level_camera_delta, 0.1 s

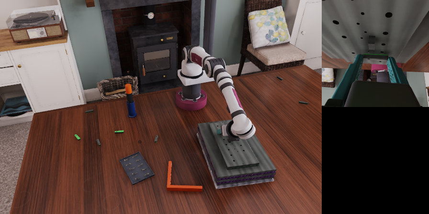R 231 737 819, -4 69 72, -100 0 -6, 43. Camera 1604, -3 59 81, 100 5 0

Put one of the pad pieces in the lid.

R500506500500500500496
